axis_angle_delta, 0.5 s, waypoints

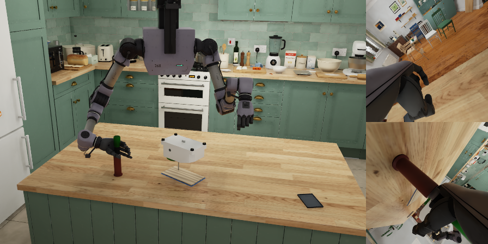R 350 -266 134, 70 70 -15, -70 63 -33, 68, tips 21 11 127, 26 107 124, 5 81 124, -13 72 121, -29 52 104. L 501 300 314, 0 0 -100, -96 26 0, 11, tips 16 -28 108, 23 -65 110, 5 -43 74, -11 -40 66, -27 -38 59. Base. Camera 2016 -203 901, -93 14 -33, 14 99 1

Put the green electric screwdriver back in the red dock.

right position: -0.2 -0.3 0.0; rotation: 0.12 -0.85 0.52 0.1; gripper: 9.6; thumb: -0.6 -2.2 -0.4; index: 0.0 -0.2 0.1; middle: 0.0 2.6 0.2; ring: -0.3 3.4 0.0; little: -1.0 4.8 0.0
left position: 0.0 0.0 0.0; gripper: 1.2; thumb: 0.0 0.0 0.0; index: 0.0 0.1 0.0; middle: 0.0 0.0 0.0; ring: 0.0 0.0 0.0; little: 0.0 0.0 -0.1
